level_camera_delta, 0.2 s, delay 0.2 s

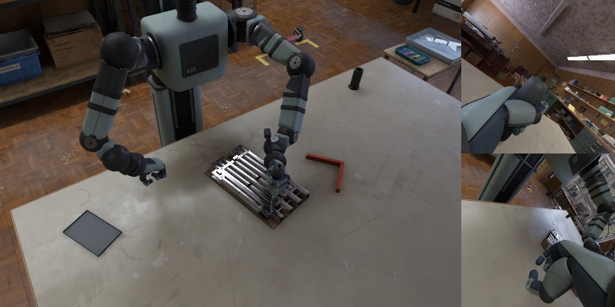R -223 851 718, 5 100 -5, 68 0 74, 5, tips 15 27 90, 15 52 92, 5 36 62, -8 34 55. L 100 754 615, -67 -10 -74, -75 7 66, 0, tips 31 -55 86, 16 -28 62, 5 -27 61, -7 -24 56. Base. Camera 939, 1 71 70, 100 -1 0

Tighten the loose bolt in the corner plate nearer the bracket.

R500500500500500500499t500500500i500500500m500500500r500500500 L501506499500500500500t498494496i501492482m500490486r498488489 B500500500
